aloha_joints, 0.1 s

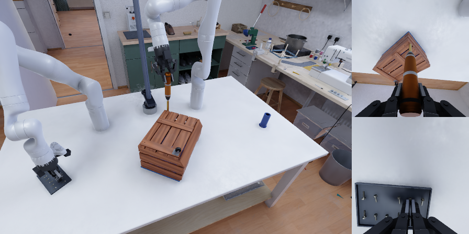R joints -52 41 -26 117 35 30 125, 387 -540 28, 1 0 -100, 82 58 0, 2. L joints 64 0 -19 102 29 80 84, 241 51 373, 47 6 -88, -14 99 0, 31. Camera 1016 -216 807, -71 29 -64, 36 93 3
[1.115, -0.008, -0.330, 1.779, 0.504, 1.399, 1.461, 0.36, -0.901, 0.711, -0.461, 2.042, 0.617, 0.524, 2.176, 0.03]

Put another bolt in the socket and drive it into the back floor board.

[1.114, -0.004, -0.329, 1.783, 0.501, 1.396, 1.464, 0.01, -0.900, 0.713, -0.459, 2.044, 0.618, 0.521, 2.174, 0.02]
